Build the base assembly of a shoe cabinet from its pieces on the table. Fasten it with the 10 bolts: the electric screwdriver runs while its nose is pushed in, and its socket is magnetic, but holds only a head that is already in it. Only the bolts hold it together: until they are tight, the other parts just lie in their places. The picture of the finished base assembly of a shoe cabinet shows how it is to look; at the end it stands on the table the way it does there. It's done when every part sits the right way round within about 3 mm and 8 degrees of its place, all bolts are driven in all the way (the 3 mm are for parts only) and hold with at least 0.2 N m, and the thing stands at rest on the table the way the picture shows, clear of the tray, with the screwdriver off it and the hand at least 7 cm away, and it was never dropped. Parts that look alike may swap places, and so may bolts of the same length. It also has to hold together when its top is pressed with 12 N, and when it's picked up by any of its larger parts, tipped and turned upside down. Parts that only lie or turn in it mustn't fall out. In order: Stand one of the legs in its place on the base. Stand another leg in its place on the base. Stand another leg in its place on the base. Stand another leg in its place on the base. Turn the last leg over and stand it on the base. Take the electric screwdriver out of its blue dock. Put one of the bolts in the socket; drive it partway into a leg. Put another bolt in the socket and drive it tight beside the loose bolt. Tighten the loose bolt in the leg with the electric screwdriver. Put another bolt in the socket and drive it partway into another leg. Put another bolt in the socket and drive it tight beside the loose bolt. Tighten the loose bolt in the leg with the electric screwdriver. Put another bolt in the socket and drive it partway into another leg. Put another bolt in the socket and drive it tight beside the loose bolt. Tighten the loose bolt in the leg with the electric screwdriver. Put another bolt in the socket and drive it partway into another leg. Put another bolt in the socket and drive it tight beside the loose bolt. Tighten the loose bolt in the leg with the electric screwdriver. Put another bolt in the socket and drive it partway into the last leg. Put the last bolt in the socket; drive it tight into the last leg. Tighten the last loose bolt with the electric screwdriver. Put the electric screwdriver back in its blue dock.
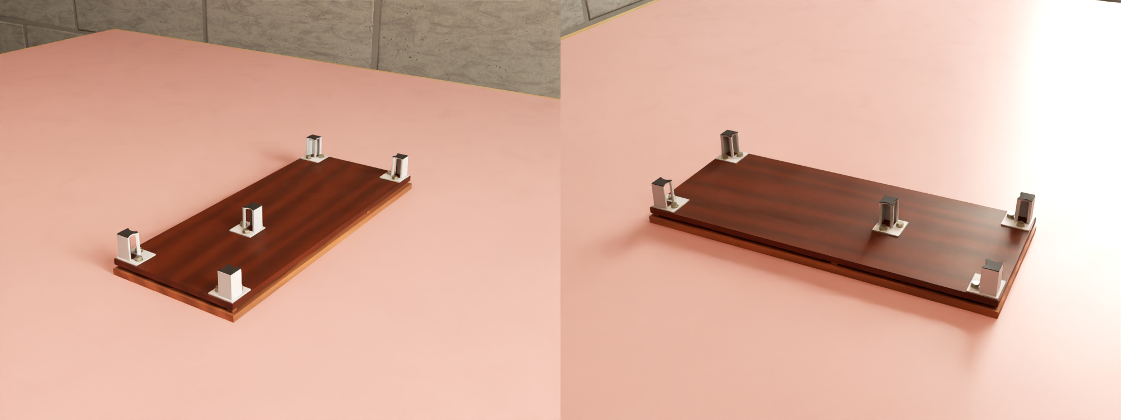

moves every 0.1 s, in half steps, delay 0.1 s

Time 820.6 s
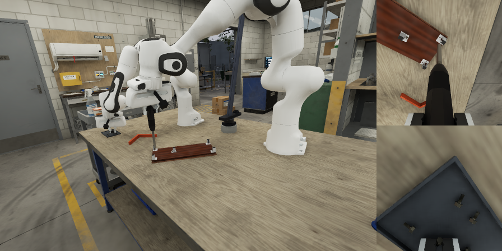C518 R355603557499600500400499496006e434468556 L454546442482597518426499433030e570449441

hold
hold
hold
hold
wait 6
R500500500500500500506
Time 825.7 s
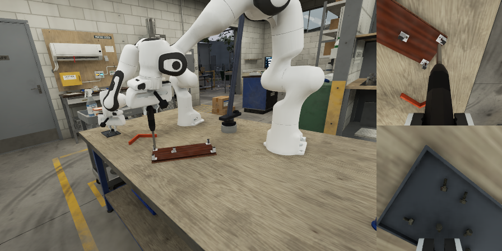C518 R356600558500600500402500522010e436467555 L454546442483597518426499433030e570449441

hold
hold
hold
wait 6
R499508502500498500500
R501516503500496500500
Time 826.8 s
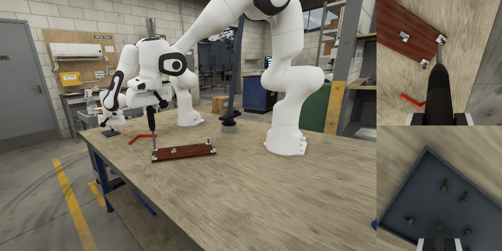C518 R356601558500600500402500521010e436467555 L454546442482597518426499433030e570449441

R502518504501496498500
hold
hold
hold
hold
hold
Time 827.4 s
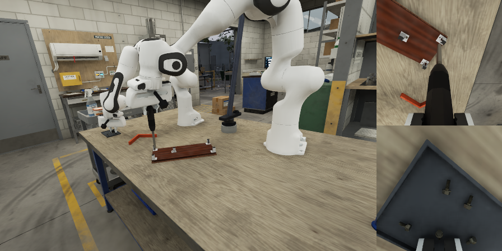C518 R356603559500600500402500520010e434468555 L454546442483597518426499433030e570449441

hold
hold
hold
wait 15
R498500499499500502500
R499500497
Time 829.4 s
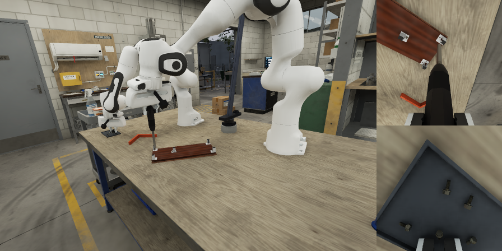C518 R356603559500600500402500520010e434468555 L454546442483597518426499433030e570449441

hold
hold
hold
hold
hold
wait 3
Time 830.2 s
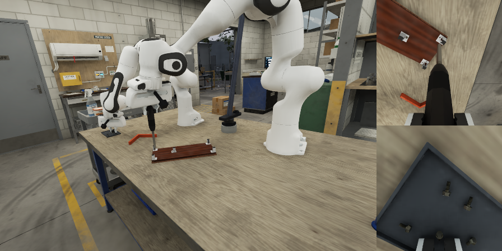C518 R356603559500600500402500520010e434468555 L454546442483597518426499433030e570449441

hold
hold
hold
hold
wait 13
R500500500500500500497
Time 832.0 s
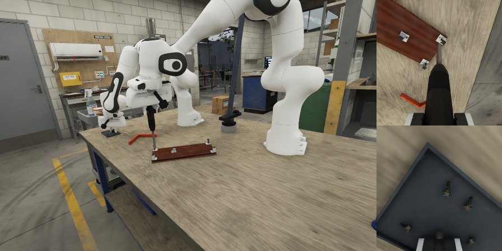C518 R356603559500600500402500520010e434468555 L454546442483597518426499433030e570449441

hold
hold
hold
hold
hold
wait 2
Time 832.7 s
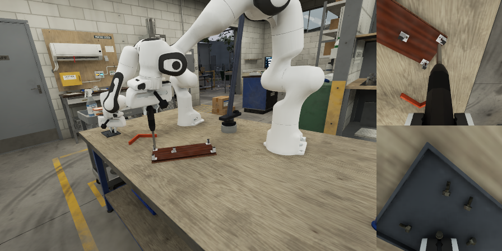C518 R356603559500600500402500520004e434468555 L454546442483597518426499433030e570449441

hold
hold
hold
hold
hold
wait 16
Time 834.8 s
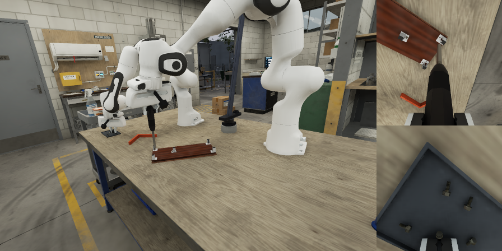C518 R356603559500600500402500520004e434468555 L454546442483597518426499433030e570449441

hold
R500502500
hold
hold
hold
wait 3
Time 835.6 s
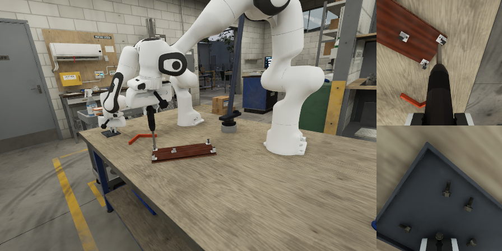C518 R356603559500600500402500520004e434468555 L454546442483597518426499433030e570449441

hold
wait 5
R500500500500500500495
hold
hold
hold
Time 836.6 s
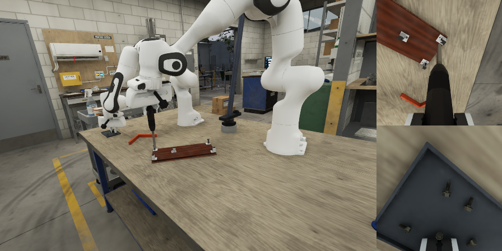C518 R356603559500600500402500520002e434468555 L454546442483597518426499433030e570449441

hold
hold
hold
hold
hold
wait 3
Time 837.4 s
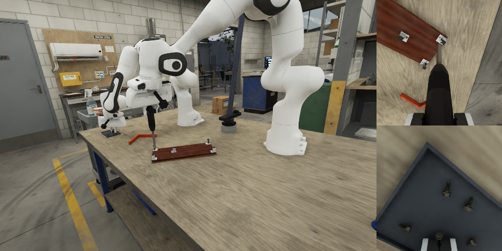C518 R356603559500600500402500520002e434468555 L454546442483597518426499433030e570449441

hold
hold
hold
hold
hold
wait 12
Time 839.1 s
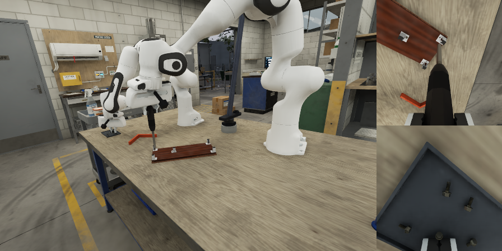C518 R356603559500600500402500520002e434468555 L454546442483597518426499433030e570449441

hold
hold
hold
hold
hold
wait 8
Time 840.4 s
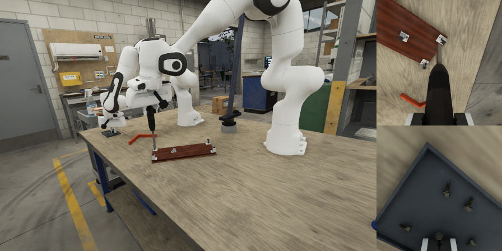C518 R356603559500600500402500520002e434468555 L454546442483597518426499433030e570449441

hold
hold
hold
hold
hold
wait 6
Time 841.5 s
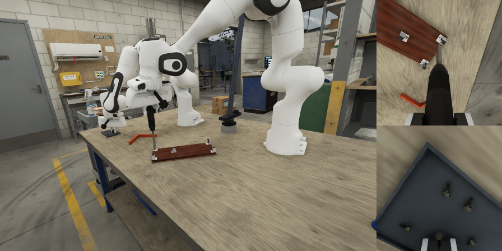C518 R356603559500600500402500520002e434468555 L454546442483597518426499433030e570449441

hold
hold
hold
hold
hold
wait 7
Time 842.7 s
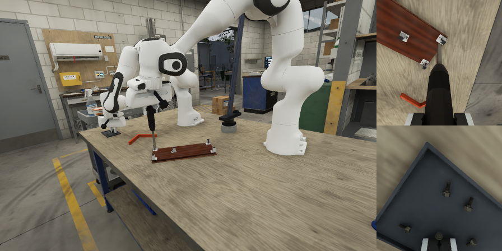C518 R356603559500600500402500520002e434468555 L454546442483597518426499433030e570449441

hold
hold
hold
hold
hold
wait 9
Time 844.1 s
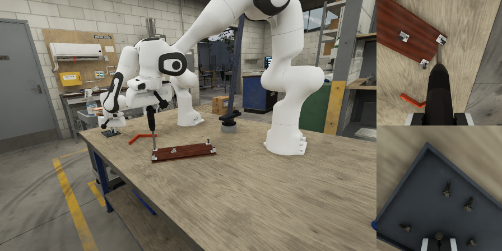C518 R356603559500600500402500520002e434468555 L454546442483597518426499433030e570449441

hold
hold
hold
hold
hold
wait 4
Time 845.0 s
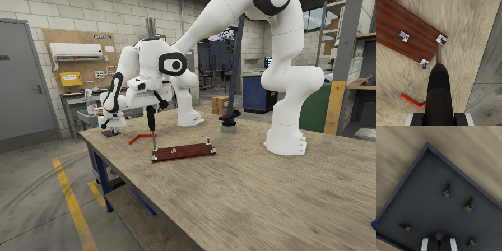C518 R356603559500600500402500520002e434468555 L454546442483597518426499433030e570449441

hold
hold
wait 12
R500496500
R500488500
R504480498 L500498500501500498500
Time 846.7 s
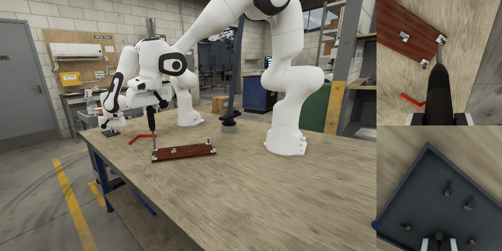C518 R356603559500600500402500520002e434468555 L454546442483597518426499433030e570449441

R513472492497498501500
R523468484493494500500
R537464472487490501500 L502498501
R552468460483486501500
R568476446477482502500
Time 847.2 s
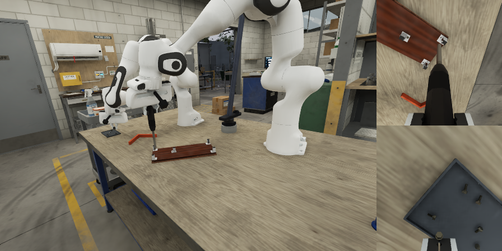C518 R364594553498600491401499513002e442459560 L454546442483597519426500433030e570449441

R578484439473480501500
R584488433471478500500
R586490430472478499500
R587490428472478496500
R586488430472478496500
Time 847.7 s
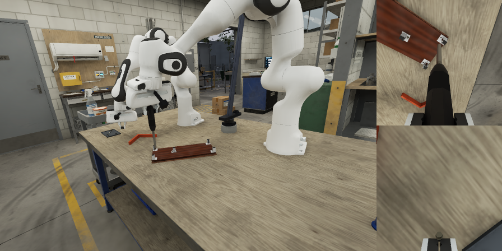C518 R383591537500595470400499495002e448453566 L454546442483597519426500433030e570449441

R587488428470478495500
R590490427471478493500
R588490431472478491500
R587488432472478491500
R587488432470478490500
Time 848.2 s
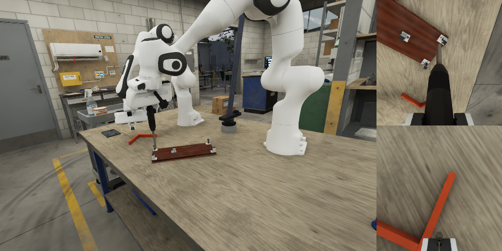C518 R409588518514583446403499474002e457448567 L454546442483597519426500433030e570449441

R590490432470476490500 L502498501
R591492433472476489500 L509492508500502500500
R590492434473478487500 L519484519500504500500
R587490432474478485500 L530472531500508500500
R587490432475478484500 L542464542500512500500
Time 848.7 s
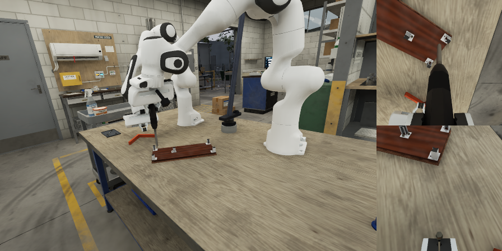C518 R432585500533566433411499455002e459448564 L457543446484597519424500436030e574447444

R588488433475476484500 L554452552500514500500
R589488436473478483500 L562448562500516500500
R589488436473478483500 L563448565500518500500
R589488436476478482500 L561456561501516498500
R588486438479478481500 L550468551501514498500
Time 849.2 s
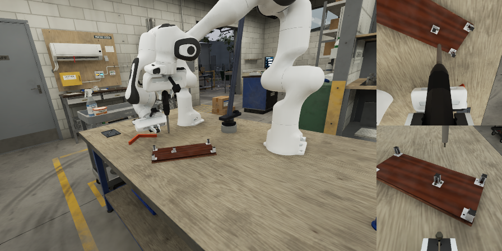C518 R453583485553547429420499439002e457451560 L471532459485597521416499446030e588441453

R585484438480480483500 L537482538501510498500
R579486441484484485500 L523498524501506498500
R568488446487488487500 L511506512
R552494457492492490500 L506512506500502500500
R538498467496496495500 L502508501500502500500
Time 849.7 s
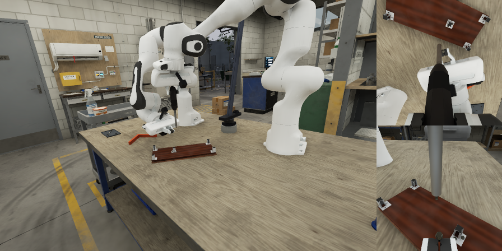C518 R474579470569528434431500428002e454456550 L478530467487597523413500452030e596440459

R523502479 L500504500
R516502486
hold
hold
hold
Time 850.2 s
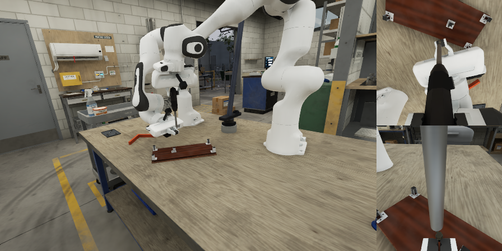C518 R478579466570527434431500428002e454457548 L478531467488597523412500452030e596440459

hold
hold
hold
hold
hold
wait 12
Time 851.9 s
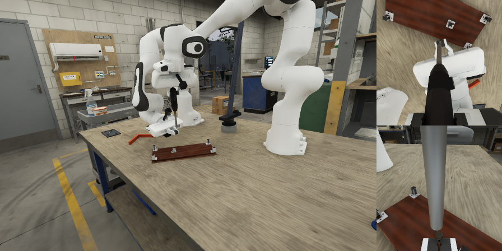C518 R478579466570527434431500428002e454457548 L478531467488597523412500452030e596440459

hold
hold
hold
hold
hold
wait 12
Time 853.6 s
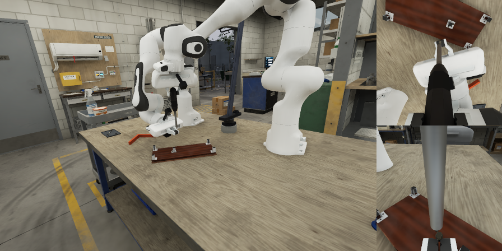C518 R478579466570527434431500428002e454457548 L478531467488597523412500452030e596440459

hold
hold
hold
hold
hold
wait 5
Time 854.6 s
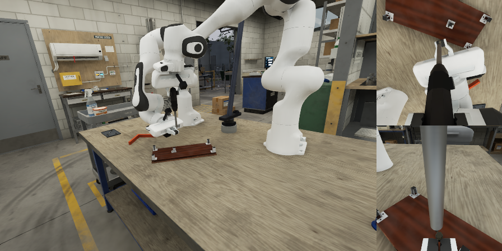C518 R478579466570527434431500428002e454457548 L478531467488597523412500452030e596440459

hold
hold
hold
hold
hold
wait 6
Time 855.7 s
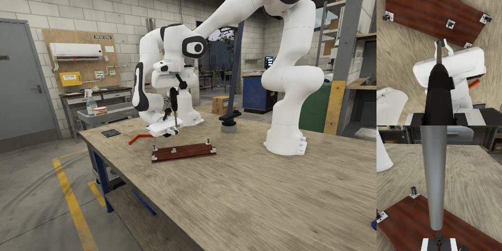C518 R478579466570527434431500428002e454457548 L478531467488597523412500452030e596440459

hold
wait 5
L500502500
L499510497
L498520496502500501500
L499518497
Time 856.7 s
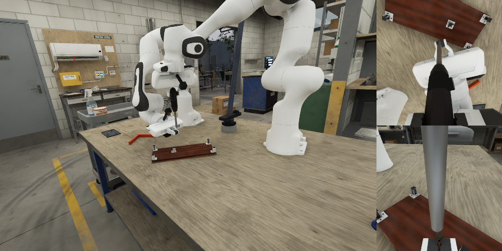C518 R478579466570527434431500428002e454457548 L478532467488597523412500452030e596440459

L501508498502500501500
hold
hold
hold
hold
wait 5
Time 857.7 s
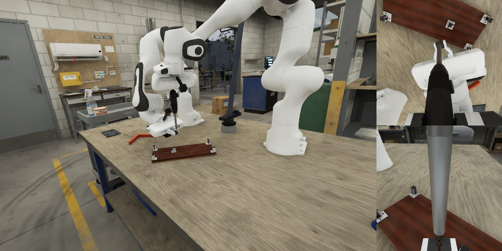C518 R478580466570527434431500428002e454458548 L478533466487596524412500452030e595440458

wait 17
L500506500
L500508500
L500510500
hold
hold
hold
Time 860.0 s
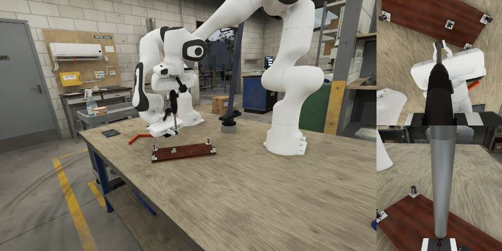C518 R478580466570527434431500428001e454458548 L478534466487596524412500452030e595440458

R498498499
hold
hold
hold
hold
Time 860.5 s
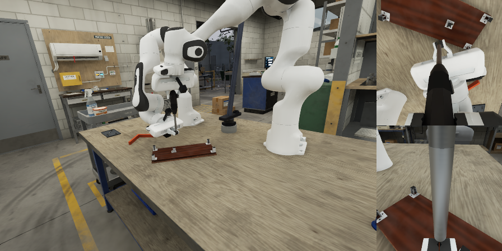C518 R478580466570527434431500428001e454458548 L478534466487596524412500452029e594440458

hold
hold
hold
hold
hold
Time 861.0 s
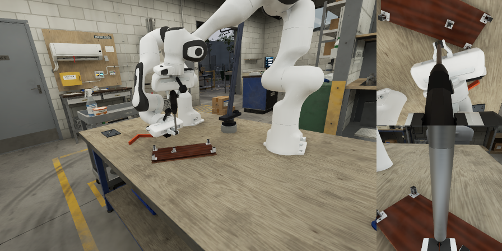C518 R478580466570527434431500428001e454458548 L478534466486596524412500452029e594440458

hold
hold
hold
hold
hold
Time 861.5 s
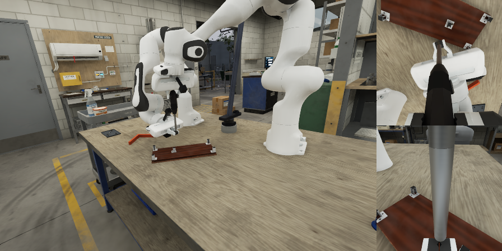C518 R478580466570527434431500428001e454458548 L478534466486596524412500452029e594440458

hold
hold
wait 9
L503502499501500498500
L502502497
L503502495
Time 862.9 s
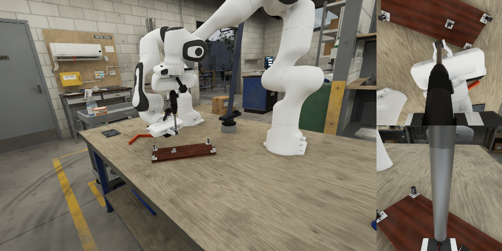C518 R478580466570527434431500428002e454458548 L478534466486596524412500452029e595440458

L502502497501500498500
hold
hold
hold
hold
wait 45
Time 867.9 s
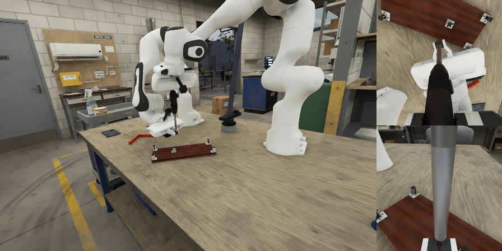C518 R478580466570527434431500428002e454458548 L478534466486596525412500452029e595440458

hold
hold
hold
hold
hold
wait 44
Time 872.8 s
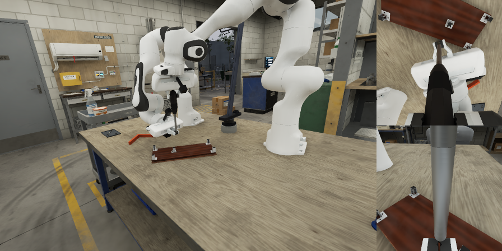C518 R478580466570527434431500428002e454458548 L478534466486596525412500452029e595440458

hold
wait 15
L502500501
L502496501
L502492501
L500486500
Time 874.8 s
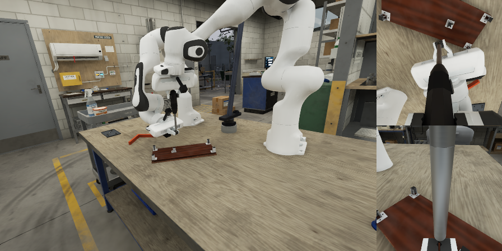C518 R478579466570527434431500428002e454457548 L478534466486596525412500452029e595440458

L501480498
L499478497
L498480499
L498484499
L498486499
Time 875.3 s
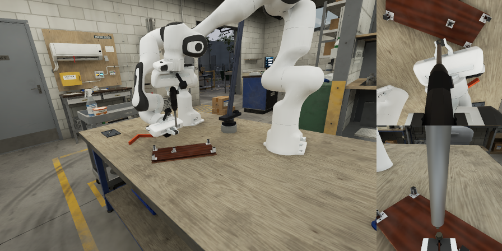C518 R478579466570527434431500428002e454457548 L478530466487596525412501452029e596440459

L500492500
hold
hold
hold
hold
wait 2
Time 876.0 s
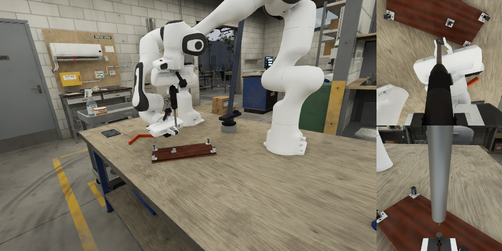C518 R478579466570527434431500428002e454457548 L478528466487596525412501452029e597440459

hold
hold
hold
hold
hold
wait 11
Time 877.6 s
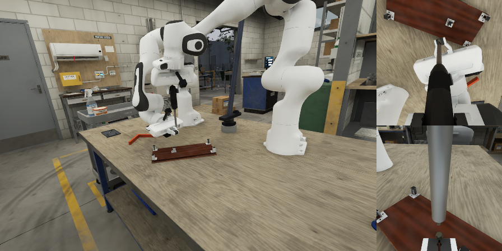C518 R478579466570527434431500428002e454457548 L478528466487596525412501452029e597440459

hold
hold
hold
hold
hold
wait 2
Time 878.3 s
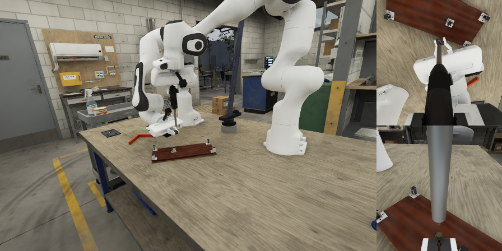C518 R478579466570527434431500428002e454457548 L478528466487596525412501452029e597440459

hold
hold
hold
hold
hold
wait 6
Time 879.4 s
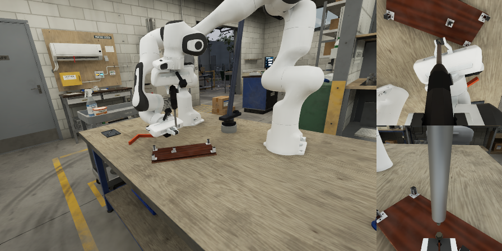C518 R478579466570527434431500428002e454457548 L478528466487596525412501452029e597440459

hold
hold
hold
hold
hold
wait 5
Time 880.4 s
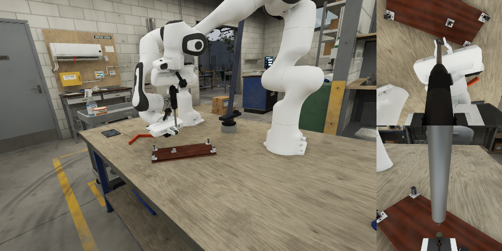C518 R478579466570527434431500428002e454457548 L478528466487596525412501452029e597440459

hold
hold
hold
hold
hold
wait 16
